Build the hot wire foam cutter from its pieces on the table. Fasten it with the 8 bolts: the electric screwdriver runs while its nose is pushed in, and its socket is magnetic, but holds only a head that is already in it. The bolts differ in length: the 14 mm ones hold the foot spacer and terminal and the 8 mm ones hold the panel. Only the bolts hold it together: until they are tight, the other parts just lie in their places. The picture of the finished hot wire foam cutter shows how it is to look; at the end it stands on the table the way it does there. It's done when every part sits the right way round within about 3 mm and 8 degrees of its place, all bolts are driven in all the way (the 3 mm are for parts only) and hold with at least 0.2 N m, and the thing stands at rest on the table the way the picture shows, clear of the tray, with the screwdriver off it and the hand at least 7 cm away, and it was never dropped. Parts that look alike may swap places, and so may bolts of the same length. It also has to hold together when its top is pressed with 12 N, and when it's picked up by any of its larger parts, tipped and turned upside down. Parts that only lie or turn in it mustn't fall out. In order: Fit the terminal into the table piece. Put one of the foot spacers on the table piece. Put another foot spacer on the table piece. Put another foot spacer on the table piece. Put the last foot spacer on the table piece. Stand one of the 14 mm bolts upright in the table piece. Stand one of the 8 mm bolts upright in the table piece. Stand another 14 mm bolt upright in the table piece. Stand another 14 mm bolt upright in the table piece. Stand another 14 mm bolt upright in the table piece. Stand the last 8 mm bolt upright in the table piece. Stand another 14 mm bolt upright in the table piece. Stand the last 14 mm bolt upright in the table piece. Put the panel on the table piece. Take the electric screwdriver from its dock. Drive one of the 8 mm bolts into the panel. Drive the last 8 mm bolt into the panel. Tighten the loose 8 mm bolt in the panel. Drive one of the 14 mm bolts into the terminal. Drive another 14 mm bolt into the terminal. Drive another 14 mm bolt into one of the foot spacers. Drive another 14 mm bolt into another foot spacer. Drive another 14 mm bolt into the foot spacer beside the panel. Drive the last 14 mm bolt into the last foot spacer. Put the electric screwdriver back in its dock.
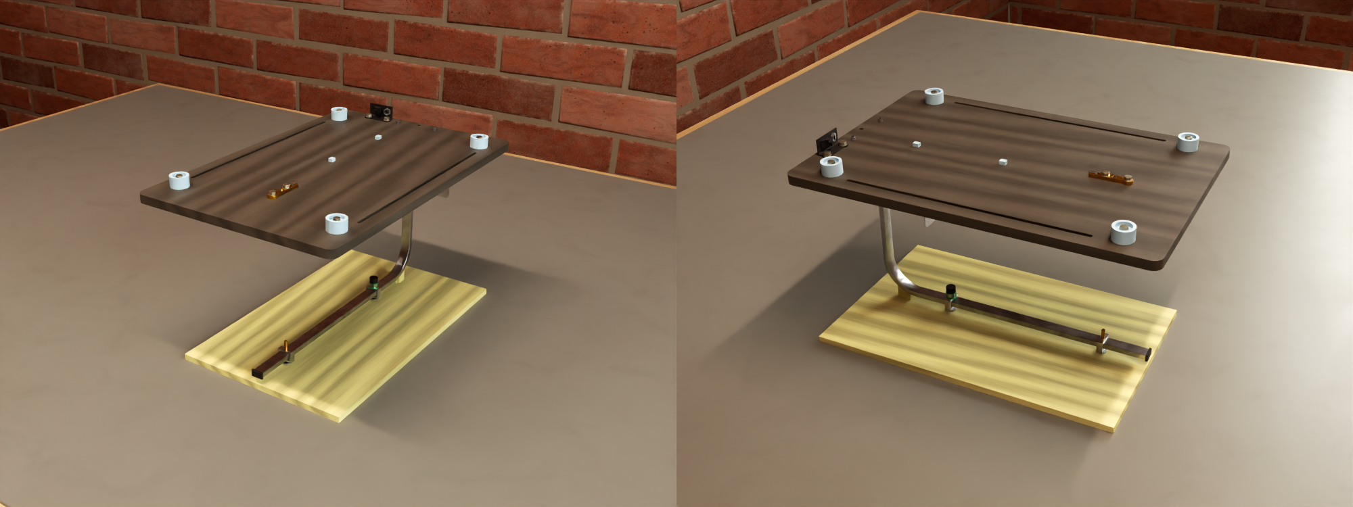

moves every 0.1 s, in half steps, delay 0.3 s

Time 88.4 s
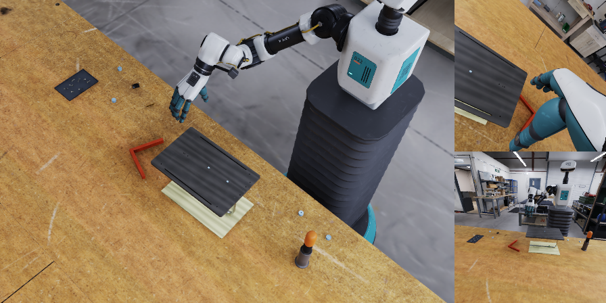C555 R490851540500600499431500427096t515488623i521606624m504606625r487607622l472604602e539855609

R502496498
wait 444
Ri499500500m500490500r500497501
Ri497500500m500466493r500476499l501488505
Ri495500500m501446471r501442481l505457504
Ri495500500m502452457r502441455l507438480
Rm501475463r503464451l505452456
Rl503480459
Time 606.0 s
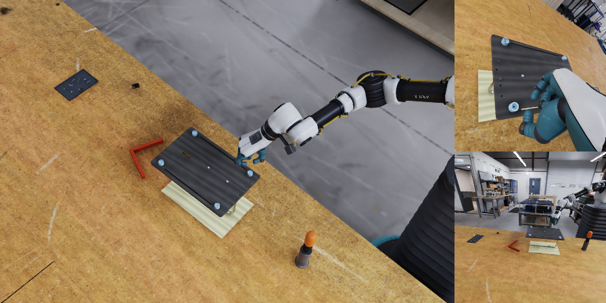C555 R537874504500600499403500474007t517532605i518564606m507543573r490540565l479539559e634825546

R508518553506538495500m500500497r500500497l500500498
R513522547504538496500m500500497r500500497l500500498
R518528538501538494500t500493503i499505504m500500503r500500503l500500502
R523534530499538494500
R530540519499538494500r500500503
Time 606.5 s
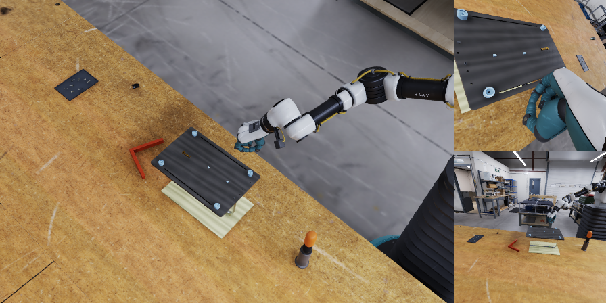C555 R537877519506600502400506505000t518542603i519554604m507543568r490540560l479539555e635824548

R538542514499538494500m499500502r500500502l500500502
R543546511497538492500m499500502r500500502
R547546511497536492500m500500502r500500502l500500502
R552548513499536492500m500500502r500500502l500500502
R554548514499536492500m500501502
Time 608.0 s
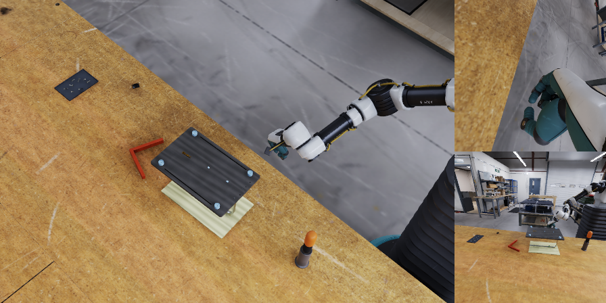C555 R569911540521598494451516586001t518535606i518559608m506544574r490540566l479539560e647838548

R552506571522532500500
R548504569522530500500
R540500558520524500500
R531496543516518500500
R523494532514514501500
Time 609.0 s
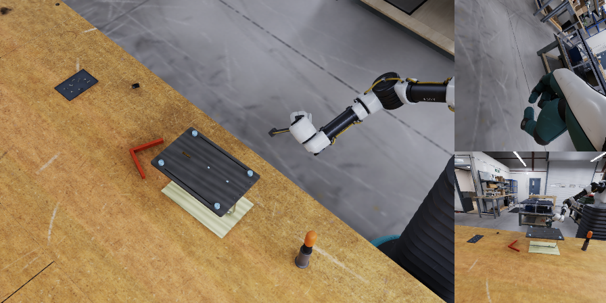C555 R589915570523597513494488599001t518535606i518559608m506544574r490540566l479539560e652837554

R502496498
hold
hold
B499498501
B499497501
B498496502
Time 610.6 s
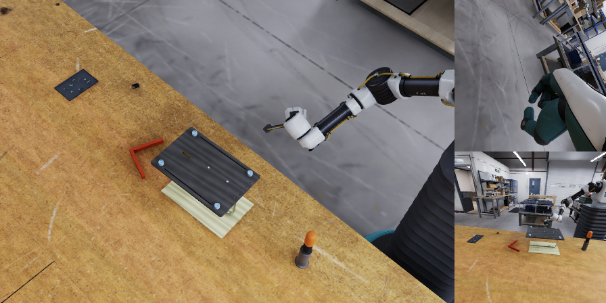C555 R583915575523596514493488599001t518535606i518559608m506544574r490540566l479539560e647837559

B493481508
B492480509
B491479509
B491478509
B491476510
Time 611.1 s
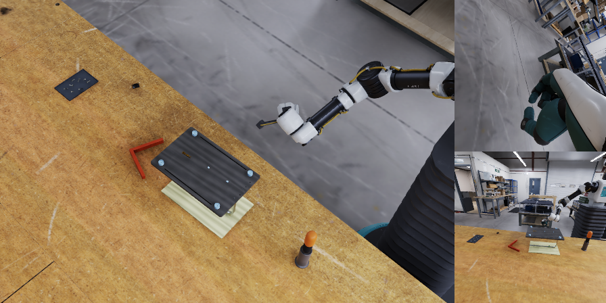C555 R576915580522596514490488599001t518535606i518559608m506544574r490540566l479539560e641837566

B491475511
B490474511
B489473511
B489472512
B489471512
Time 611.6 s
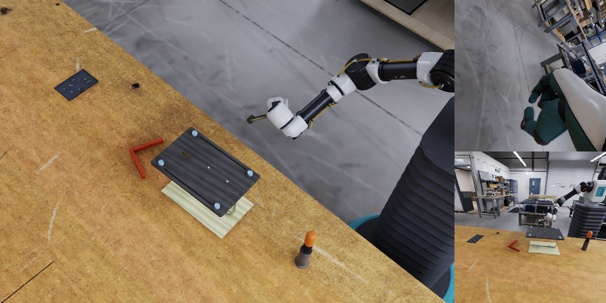C555 R566915586522596515486488598001t518535606i518559608m506544574r490540566l479539560e632837575

B488470512
B488469513
B488468514
B487467514
B487467514
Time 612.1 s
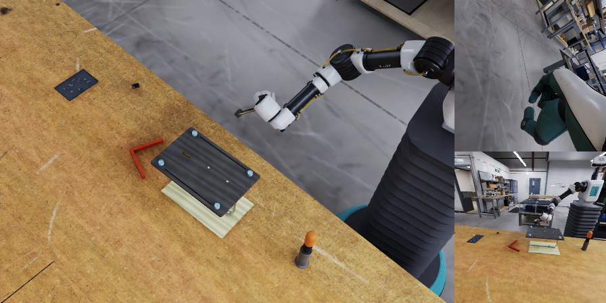C555 R554915594521596516482488598001t518535606i518559608m506544574r490540566l479539560e621837585

B487466514
B486465514
B486464515
B486463516
B485462516
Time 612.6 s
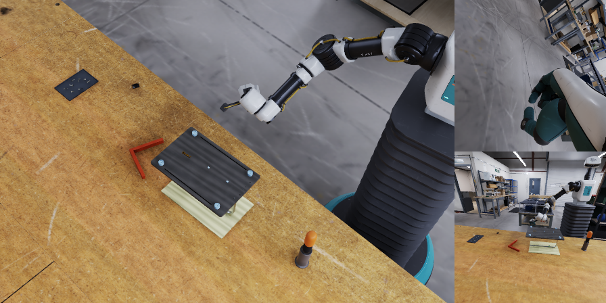C555 R540915602520596517477488597001t518535606i518559608m506544574r490540566l479539560e607837596

B485462516
B485462516
B485461516
B485461516
B485460517
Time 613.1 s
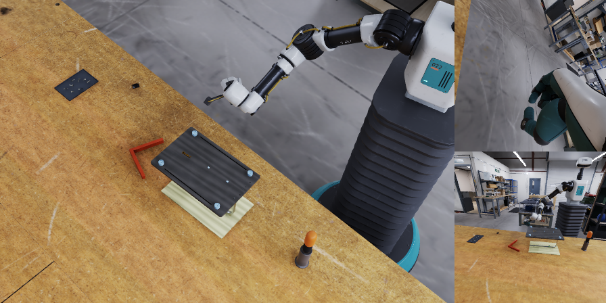C555 R523915610519596518471488595001t518535606i518559608m506544574r490540566l479539560e590837608

B484459517
B484460517
B484459518
B484459518
B484458517
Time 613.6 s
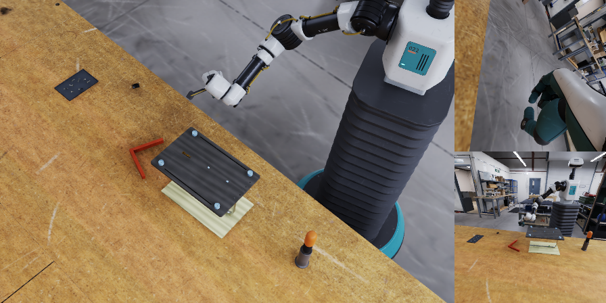C555 R505915617518596520465488593001t518535606i518559608m506544574r490540566l479539560e572837620

B484458517
B484458517
B484459518
B484458518
B484458518
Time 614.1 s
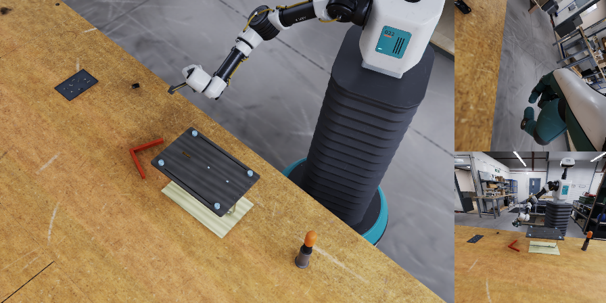C555 R485915624517596521459488590001t518535606i518559608m506544574r490540566l479539560e552837631

B484458517
B484459517
B484458517
B484459517
B484459518
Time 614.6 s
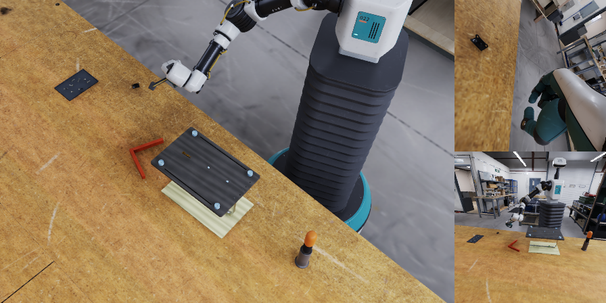C555 R465915629515596522453488588001t518535606i518559608m506544574r490540566l479539560e531837640

B484459518
B484459517
B484460516
B485461516
B485461517
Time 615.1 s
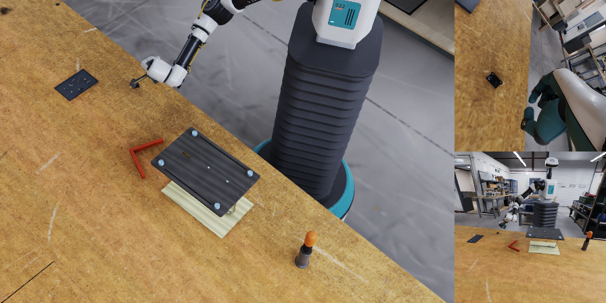C555 R445915633514596523448488584001t518535606i518559608m506544574r490540566l479539560e510837648

B485461516
B485462516
B486463516
B486463516
B486464515
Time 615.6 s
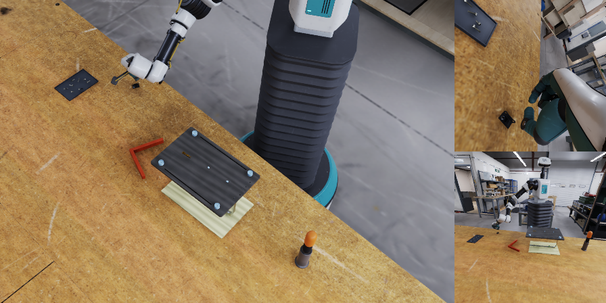C555 R425915635512596524443488581001t518535606i518559608m506544574r490540566l479539560e490837655

B486464515
B486465515
B487466514
B487466514
B488468513
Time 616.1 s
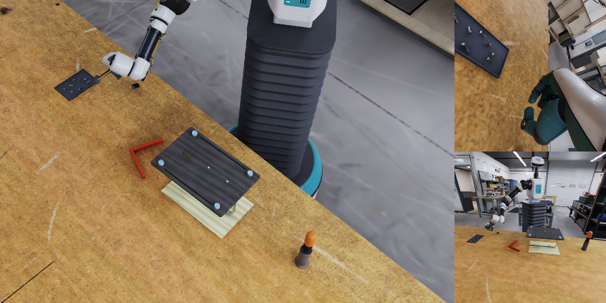C555 R407915636511596524438488577001t518535606i518559608m506544574r490540566l479539560e470837660

B488469513
B488469513
B488470513
B489471512
B489473511
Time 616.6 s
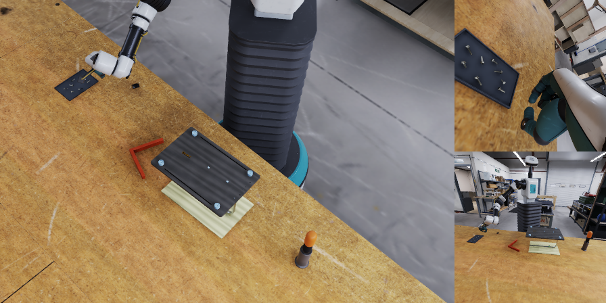C555 R391915636510596525434488574001t518535606i518559608m506544574r490540566l479539560e452837663

B489474511
B490475511
B491475510
B491477510
B491478510
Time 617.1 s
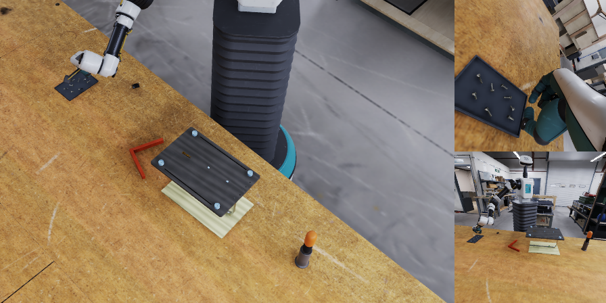C555 R377915636509596525431488571001t518535606i518559608m506544574r490540566l479539560e437837666

B492479509
B492480508
B492481508
B493483507
B494484507
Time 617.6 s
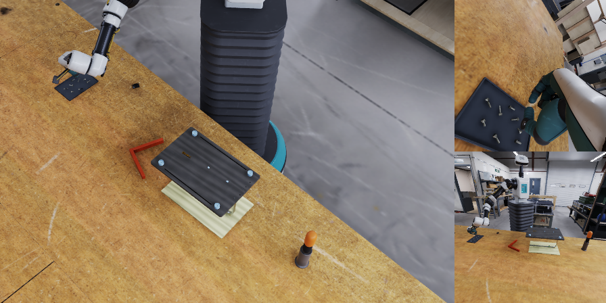C555 R366915635508596525428488569001t518535606i518559608m506544574r490540566l479539560e424837667

B494486506
B495487506
B496488505
B496489504
B496490504
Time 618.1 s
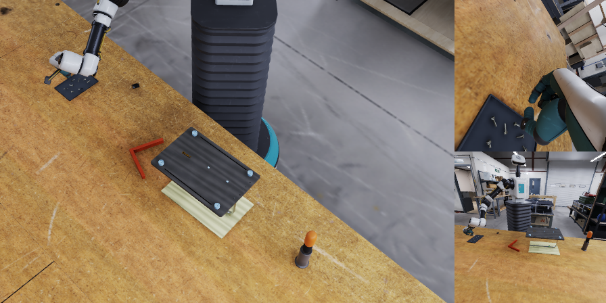C555 R358915634507596526427488567001t518535606i518559608m506544574r490540566l479539560e415837667

B496492504
B497493503
B498495502
B499496501
B499497501
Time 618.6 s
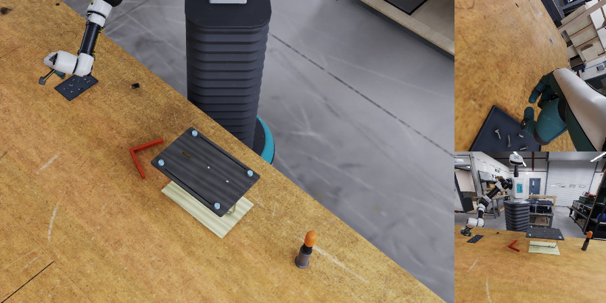C555 R353915634507596526426488566001t518535606i518559608m506544574r490540566l479539560e409837668

hold
hold
hold
hold
hold
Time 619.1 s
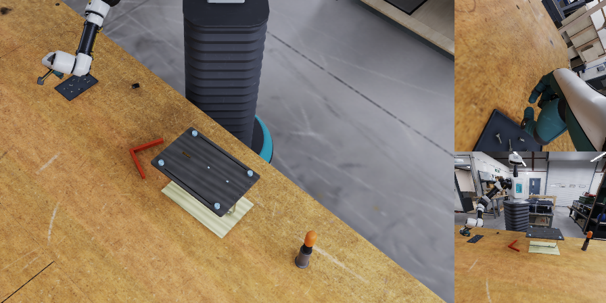C555 R351915633507596526425488565001t518535606i518559608m506544574r490540566l479539560e407837668

hold
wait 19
R506496497498504502500
R515498492490516505500
R525498485485526508500
R528496483483532510500
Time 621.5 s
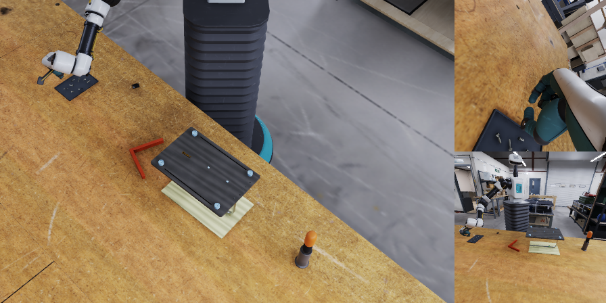C555 R352915633507596526425488566001t518535606i518559608m506544574r490540566l479539560e407837668

R530496483483534510500
R530498481483534510500
R528498481485532508500
R526500481489530507500
R522504484490526505500
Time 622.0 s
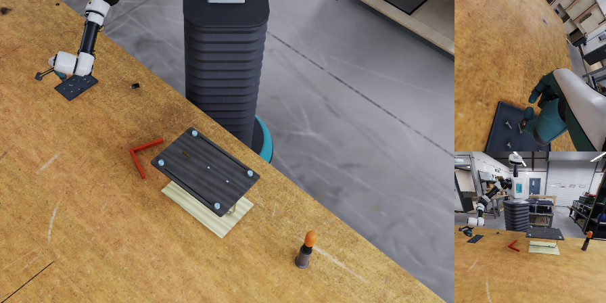C555 R357916629504599511444493583001t518535606i518559608m506544574r490540566l479539560e407837668

R517508488494520505500
R509510493496512502500
R506514495
R504514500
R504506500
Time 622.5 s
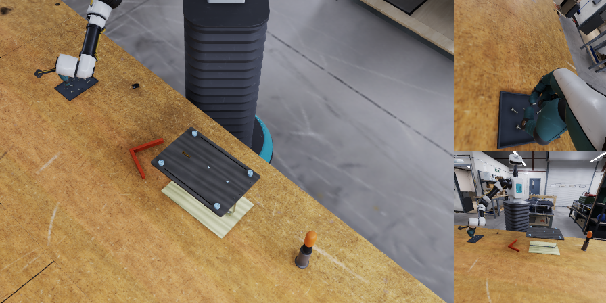C555 R362917625500600503464498593001t518535606i518559608m506544574r490540566l479539560e408838666

hold
hold
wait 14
R500502500500502502500
R498512500498506502500
R496520500498510500500
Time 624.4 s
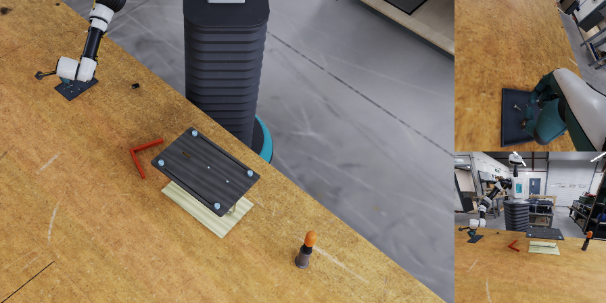C555 R362920625500600502465498594001t518535606i518559608m506544574r490540566l479539560e410841664

R496522500498510500500
R498522500500508502500
R500518500
R502512500
R504506500
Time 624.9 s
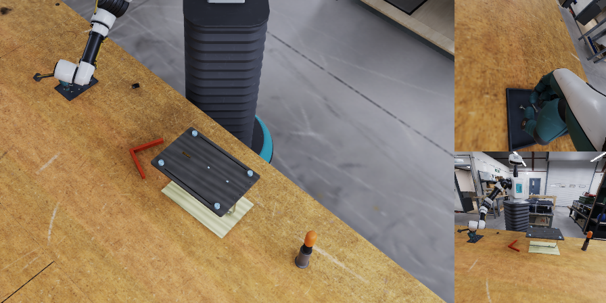C555 R361925625500600501471499596001t518535606i518559608m506544574r490540566l479539560e413844660

R502502502
hold
R502498500
hold
hold
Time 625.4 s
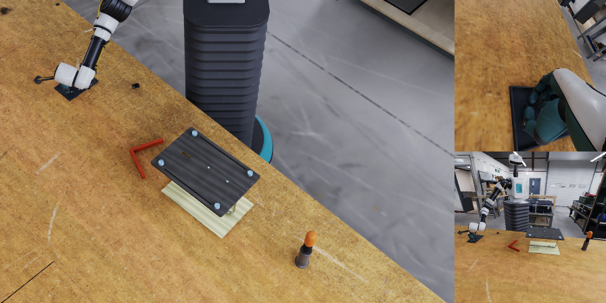C555 R361928625499600501472498596001t518535606i518559608m506544574r490540566l479539560e416846657

Ri500499500
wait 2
R504498500
hold
R502500500
hold
R502496500
Rt499500500
hold
Ri499501500
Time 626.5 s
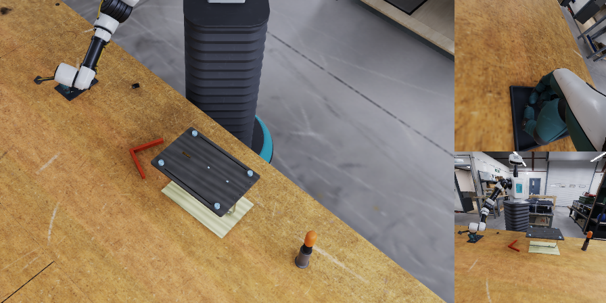C555 R361928625499600501472498596000t518535606i519558607m506544574r490540566l479539560e416847657

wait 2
Rt500504500i500496500
hold
Ri500495500
Rt500503500i500495500
Rt500503500
Rt500499500i500500501
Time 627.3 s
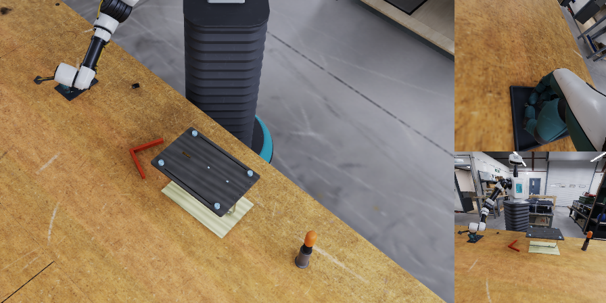C555 R361928625499600501472498596000t517538606i519556608m506544574r490540566l479539560e416847657

Rt501501498i501498498m500500499r500501499l500500499
Rm500500497r500500497l500500498
Rt500502499i500497499l500500497
Rm500500497r500500497
Rm500500497l500501498
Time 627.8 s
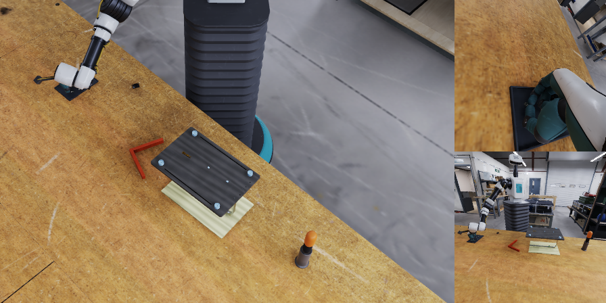C555 R361928625499600501472498596000t517539606i519553608m506544574r490540566l479539559e416847657

Rm500500497r500501498
Rl500501499
Rl500500499
hold
hold
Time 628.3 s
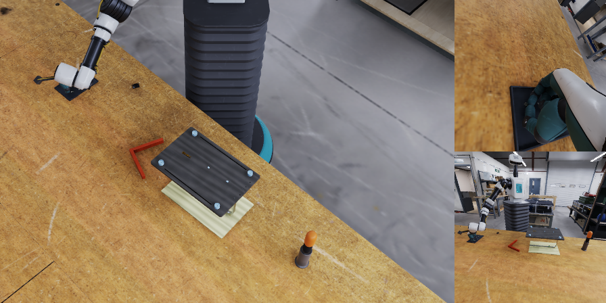C555 R361928625499600501472498596000t517539606i519552608m506544569r490541561l479540556e416847657

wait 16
R504496500
R506486497500498498500
R509474493498494496500
R520462478497486492500
R532458464495478488500
R541460453492472485500
R543466449492468485500
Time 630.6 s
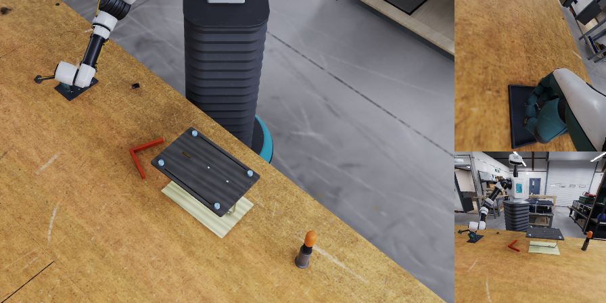C555 R362925624501600500469500595000t517539606i519552608m506544568r490541561l479540555e415845659

R545470447492466485500
R545474447492466485500
R545480447492466485500
R545484447493466487500
R547486447491466487500
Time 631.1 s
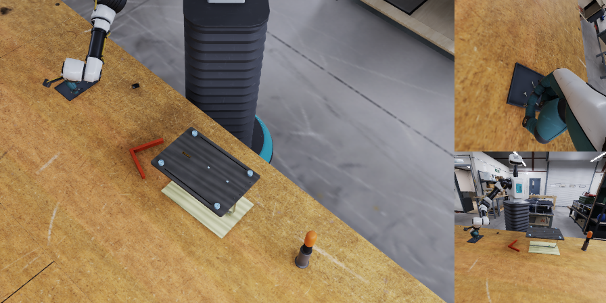C555 R372917611513599496446511584000t517539606i519552608m506544568r490541561l479540555e411842663

R547488449491466487500
R549490447491466489500
R548490445491466491500
R550492444491466491500
R550494444491466491500
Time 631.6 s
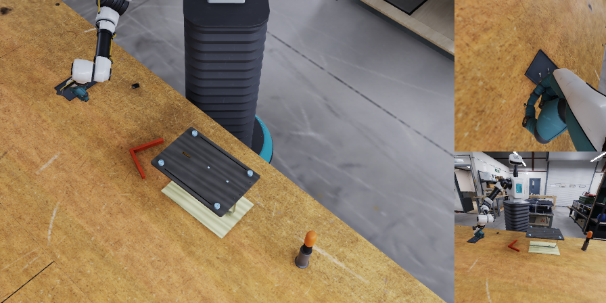C555 R384914598526596495426523563000t517539606i519552608m506544568r490541561l479540555e413844662

R543500453491470493500
R536504462493476495500
R527504471496482496500
R520502478496486498500
R511500489
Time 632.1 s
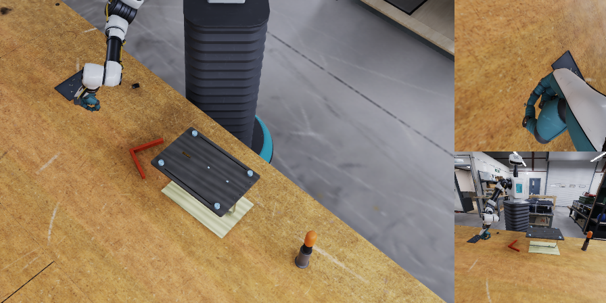C555 R396913585534594496414533538000t517539606i519552608m506544568r490541561l479540555e420850657

R508500495498496500500
hold
hold
hold
hold
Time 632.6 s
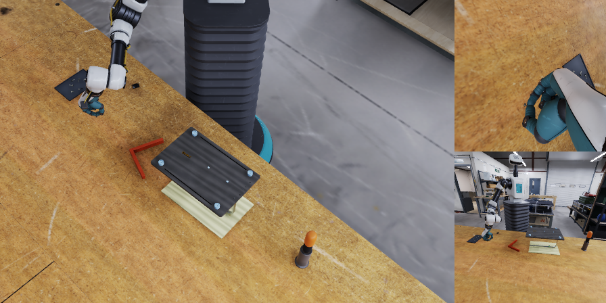C555 R399914581536593497411535529000t517539606i519552608m506544568r490541561l479540555e424853654

B502502500
B508508500
R502496500 B517518500
B525528500
B533536500
B539542500
B542546500
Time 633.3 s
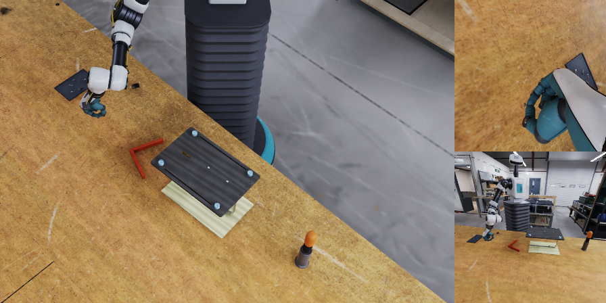C555 R402914579536593497411535529000t517539606i519552608m506544568r490541561l479540555e428853651

B542547500
B540544500
B535538500
B530533500
Ri501498498 B522524500
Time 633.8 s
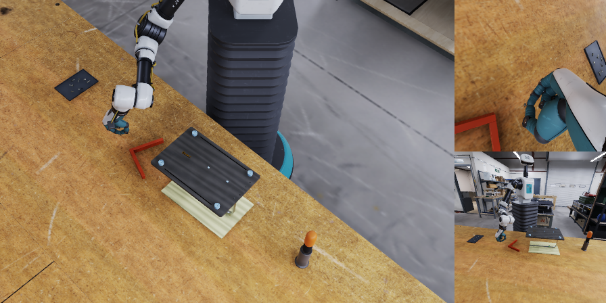C555 R427914558535593497411535529000t517539606i519552608m506544568r490541561l479540555e452853632

B513514500
hold
hold
Rt501502500
hold
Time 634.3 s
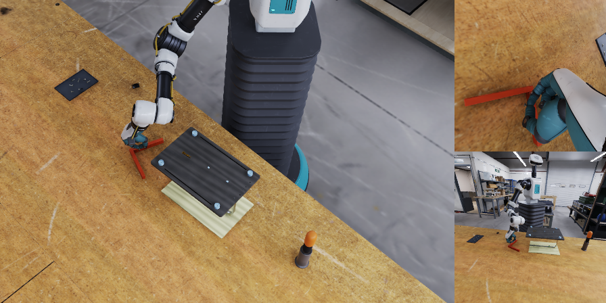C555 R443914544535594497411534530000t517539606i520552608m506544568r490541561l479540555e467853618

hold
hold
hold
hold
hold
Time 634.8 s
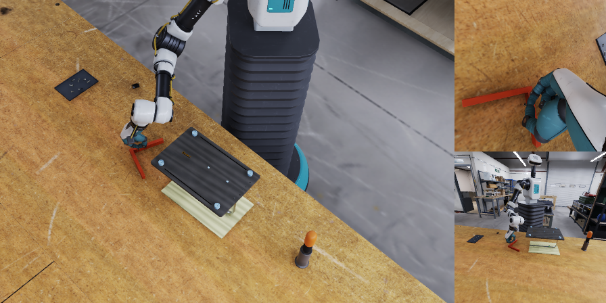C555 R442914545536593497411535529000t518540606i520552608m506544568r490541561l479540555e467853618

hold
hold
hold
hold
Rt500502499
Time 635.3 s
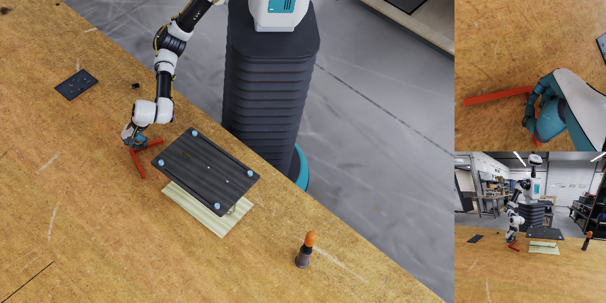C555 R442914545536593497411535529000t518540606i520552608m506544568r490541561l479540555e467853618

hold
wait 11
R502496500
R504482498498498500500
R507462491498494500500
R514436480496488498500
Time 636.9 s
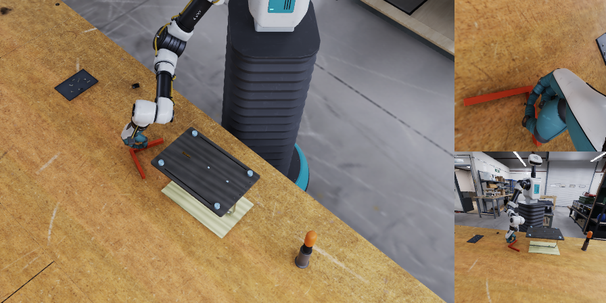C555 R442914545535593497411535529000t518540606i520552608m506544568r490541561l479540555e467853618

R519416472494484497500
R524404465490478499500
R530402461488474499500
R532404456488472499500
R533406452488470499500
